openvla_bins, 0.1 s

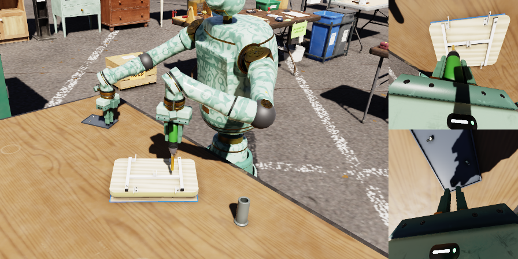R -398 -43 1786, -6 88 47, 48 -39 79, 14. L -71 29 1305, -5 86 51, -97 -17 18, 33. Base. Camera 849, 6 -88 -47

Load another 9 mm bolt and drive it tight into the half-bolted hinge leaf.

128 128 129 128 128 128 32 133 134 121 126 127 127 54 128 128 128
